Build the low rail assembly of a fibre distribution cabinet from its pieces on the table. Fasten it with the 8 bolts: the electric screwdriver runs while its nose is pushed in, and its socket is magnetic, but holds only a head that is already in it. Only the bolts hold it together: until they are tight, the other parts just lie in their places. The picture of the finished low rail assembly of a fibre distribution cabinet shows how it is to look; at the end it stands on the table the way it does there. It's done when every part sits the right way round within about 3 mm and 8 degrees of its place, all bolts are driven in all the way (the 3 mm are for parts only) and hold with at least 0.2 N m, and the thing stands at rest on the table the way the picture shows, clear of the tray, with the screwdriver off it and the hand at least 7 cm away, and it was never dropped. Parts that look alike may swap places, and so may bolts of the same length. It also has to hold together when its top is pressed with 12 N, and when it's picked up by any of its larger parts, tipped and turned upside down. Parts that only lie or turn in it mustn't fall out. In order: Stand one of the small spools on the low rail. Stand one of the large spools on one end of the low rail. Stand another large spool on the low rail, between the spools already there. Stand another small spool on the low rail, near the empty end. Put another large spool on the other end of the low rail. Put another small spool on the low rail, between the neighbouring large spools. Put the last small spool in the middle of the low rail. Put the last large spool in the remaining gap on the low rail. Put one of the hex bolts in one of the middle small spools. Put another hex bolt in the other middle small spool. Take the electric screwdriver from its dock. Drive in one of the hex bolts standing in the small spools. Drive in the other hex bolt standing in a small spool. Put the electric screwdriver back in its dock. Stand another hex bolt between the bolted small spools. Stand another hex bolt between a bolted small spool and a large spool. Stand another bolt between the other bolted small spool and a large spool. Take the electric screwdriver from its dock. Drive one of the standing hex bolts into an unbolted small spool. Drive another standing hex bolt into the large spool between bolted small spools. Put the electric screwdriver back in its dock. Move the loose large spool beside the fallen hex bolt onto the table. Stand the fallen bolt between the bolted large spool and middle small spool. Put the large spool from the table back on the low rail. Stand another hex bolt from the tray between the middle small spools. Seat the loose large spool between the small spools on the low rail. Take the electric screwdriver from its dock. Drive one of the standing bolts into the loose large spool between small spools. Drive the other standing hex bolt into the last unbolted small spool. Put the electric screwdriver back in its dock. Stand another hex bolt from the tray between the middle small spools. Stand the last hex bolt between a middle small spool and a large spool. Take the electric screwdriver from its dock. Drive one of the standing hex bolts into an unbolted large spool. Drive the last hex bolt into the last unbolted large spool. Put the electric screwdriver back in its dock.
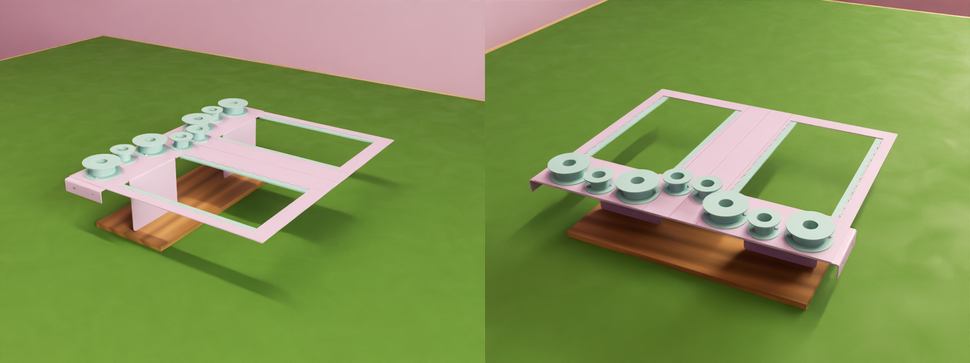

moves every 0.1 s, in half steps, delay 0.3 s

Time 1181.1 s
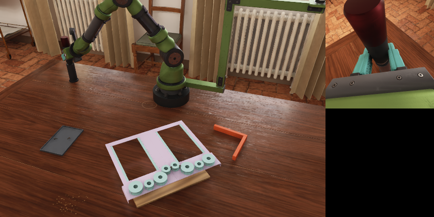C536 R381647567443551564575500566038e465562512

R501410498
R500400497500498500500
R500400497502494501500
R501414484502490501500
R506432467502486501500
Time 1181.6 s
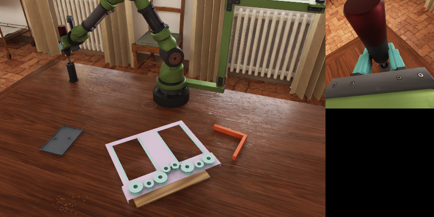C536 R381631566443552564575500567038e474556514

R509454445500482500500
R513476426500480500500
R515490408502478501500
R521496400500476500500
R526500393500474500500
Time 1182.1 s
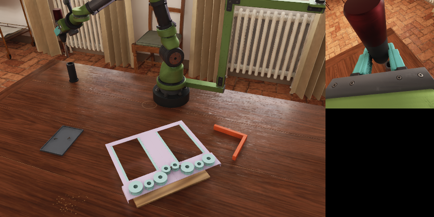C536 R383612557435551556565500576038e489550518

R530504394500474500500
R534506395500474500500
R537506394500474500500
R538506393500474500500
R537506394500474500500
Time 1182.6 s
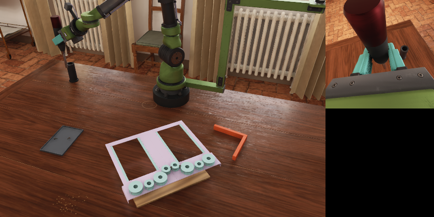C536 R390612529424551540546500589038e501548521

R540504397500474500500
R544500399500474500500
R545500400500474500500
R550502401500474500500
R551504402500474500500
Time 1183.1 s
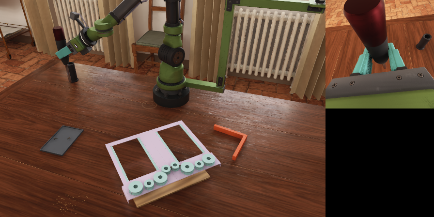C536 R401614500416551520522500597038e508548524

R553502403500474500500
R557502404500474500500
R562502407500474500500
R566504409500474500500
R565504411500474500500
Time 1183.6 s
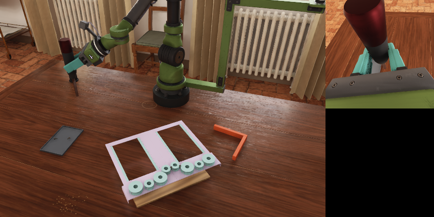C536 R414614475414551500500499600038e510548525

R566502412500474500500
R568500413500474500500
R571500415500474500500
R574500418500474500500
R578502420499474502500
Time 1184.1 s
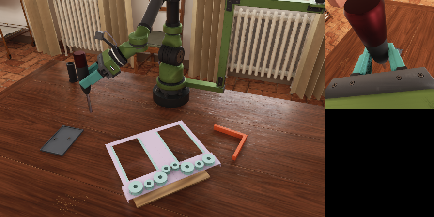C536 R434616447417551477473499596038e510548522

R580504424499474502500
R583504426500474500500
R588502427500474500500
R590502431500474500500
R587500434498474499500
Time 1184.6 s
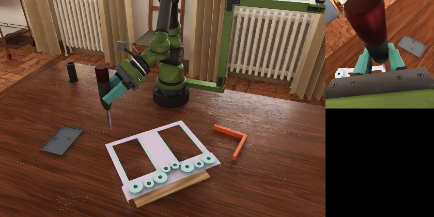C536 R454617427424551459452499588038e508548517

R587500434498474499500
R591502436500474500500
R593504440499474502500
R592504445499474502500e493510461
R581508454500478500500
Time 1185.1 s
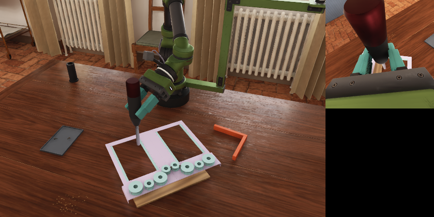C536 R478618408437551442432500574038e507549508

R566514465500482500500
R546520479500486500500
R523522492498492499500
R507516497498496499500
R500510500500498500500
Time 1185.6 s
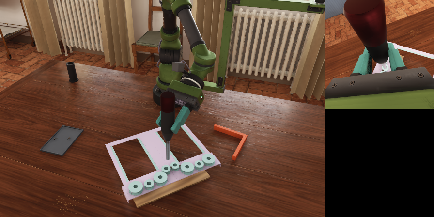C536 R503621393451551429417499556038e506552497

R500506500
R499504502
R499502502
hold
hold
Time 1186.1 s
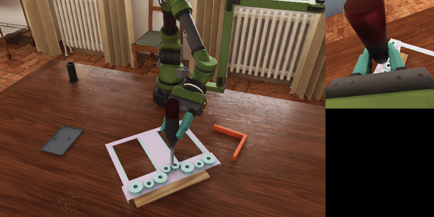C536 R505625393454551428415500553038e505553494

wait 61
R500500500
R498504499
R497504498
R498502499
hold
R500500500
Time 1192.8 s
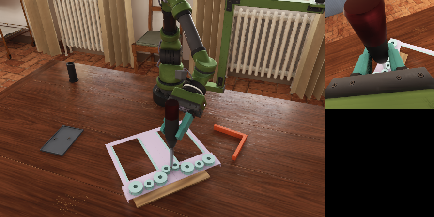C536 R504626393454551428416500554038e505553494

hold
hold
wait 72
R502502501
R500504503
R499504502
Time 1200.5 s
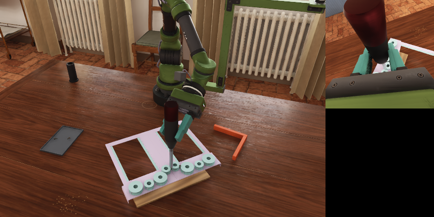C536 R504626392454551428416499554038e505553493

R500502500
hold
hold
hold
hold
hold
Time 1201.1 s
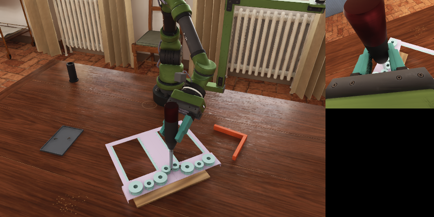C536 R504627393454551428416499554038e505554493

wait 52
R499502502
R499506502
R499508502
R499510502
hold
R500506500
hold
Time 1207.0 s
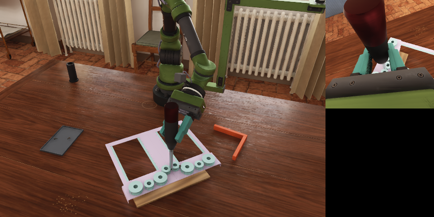C536 R504628393454551427415500553038e505554493

hold
hold
R499502502
R499500502
hold
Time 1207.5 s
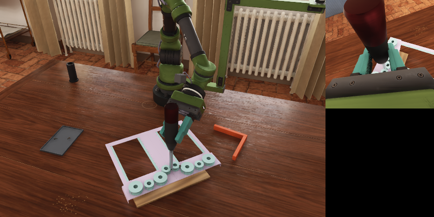C536 R504628393454551427415500553038e505554492

hold
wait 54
R500498500
R500494500
R500494497
R501492496
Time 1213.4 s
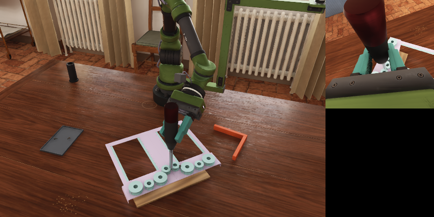C536 R504628393454551427416500553038e505554493

R502492497
R502492497
R503492495
R503492495
R499488494
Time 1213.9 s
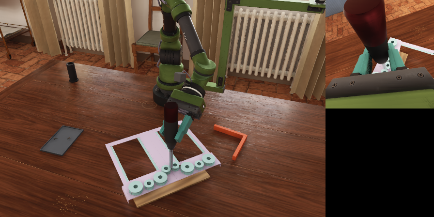C536 R504627392454551428416499554038e505554493

R495484494
R486486488
R479492481
R474496474
R472498473
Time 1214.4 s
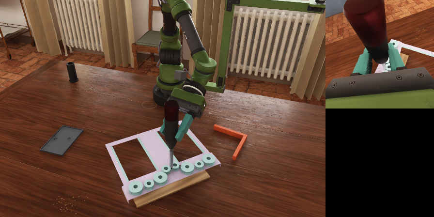C536 R504625391454551428416499554038e505554493

R476502478
R481506485
R490508490
R495510497
R500506500
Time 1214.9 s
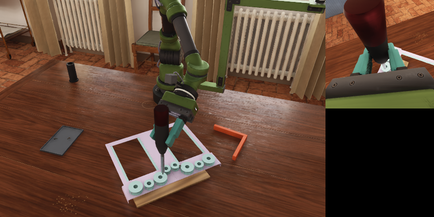C536 R497624385454551428416499554038e503555490

R502504501
hold
hold
hold
hold
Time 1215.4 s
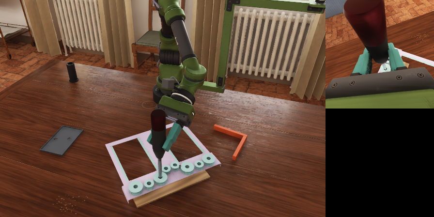C536 R496627383454551428416500554038e502556488

hold
hold
hold
hold
hold
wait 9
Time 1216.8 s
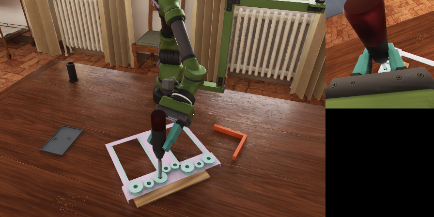C536 R496627383454551428416500554038e502556488

hold
hold
hold
hold
hold
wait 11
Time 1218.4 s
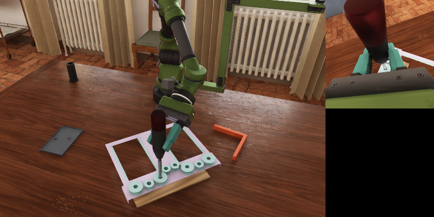C536 R496627383454551428416500554038e502556488

hold
hold
hold
hold
hold
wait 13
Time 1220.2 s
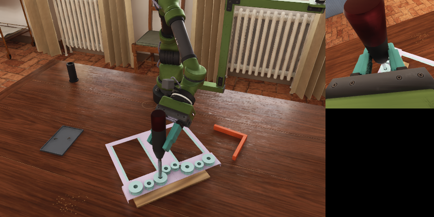C536 R496627383454551428416500554038e502556488

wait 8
R502502501
R500504503
R499504502
R500504500
R500506500
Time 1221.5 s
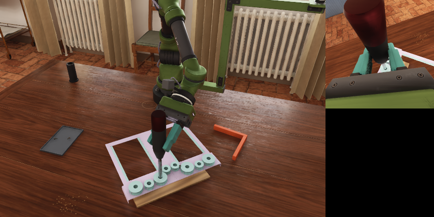C536 R496627384454551428416500553038e502556488

R500506500
R500504500
R502504501
R502504501
R500506500
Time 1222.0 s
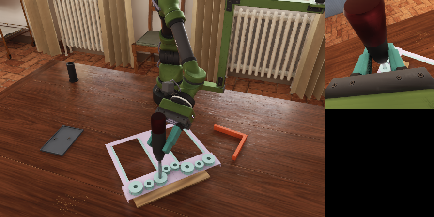C536 R496629384454551428416499554038e502557487

R500508500
hold
hold
hold
hold
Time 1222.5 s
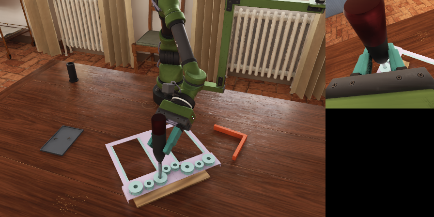C536 R496630384454551428416499554038e502557486

R500504500
hold
hold
hold
hold
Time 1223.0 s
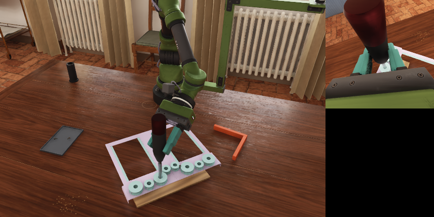C536 R496630384454551428416499554038e502557486

hold
hold
hold
hold
Re535496502
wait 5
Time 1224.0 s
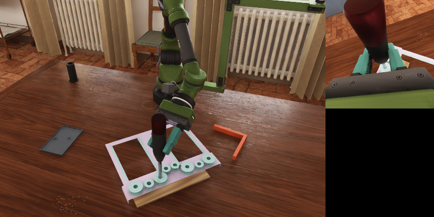C536 R496630384454551428416499553038e507556487

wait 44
R500506500
R500508500
R500510500
hold
hold
R500510500
hold
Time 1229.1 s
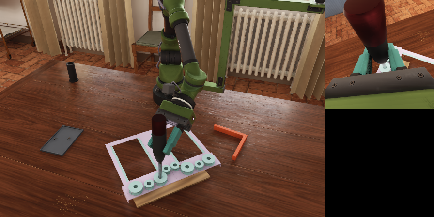C536 R496631384454551428416499554038e507556487

hold
hold
R500510500
hold
R500510500
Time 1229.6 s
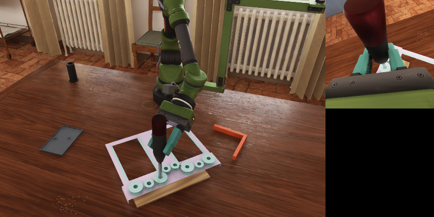C536 R496631384454551427416499554038e507556487

hold
hold
R500510500
hold
hold
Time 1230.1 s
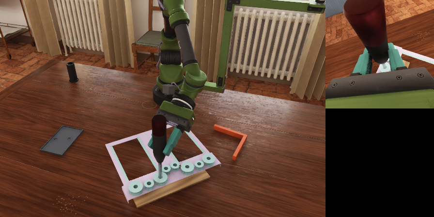C536 R496631384453551428416499554038e507557486

R500510500
hold
hold
R500510500
hold
